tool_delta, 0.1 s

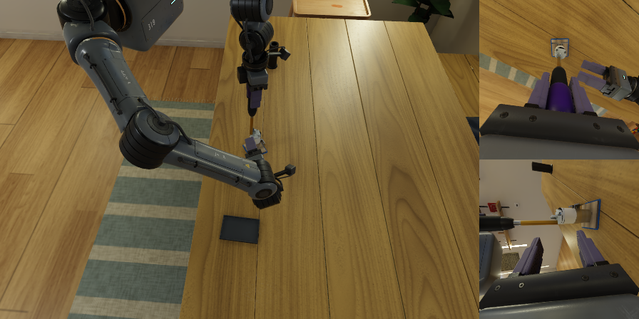R 42 808 614, -13 31 94, 31 92 -26, 60. L 40 670 698, 0 100 0, 24 0 -97, 35. Base. Camera 918, 0 81 58, 100 0 0

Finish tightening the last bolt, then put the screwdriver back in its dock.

R500500500500500500500 L500500507500500500491 B500500500
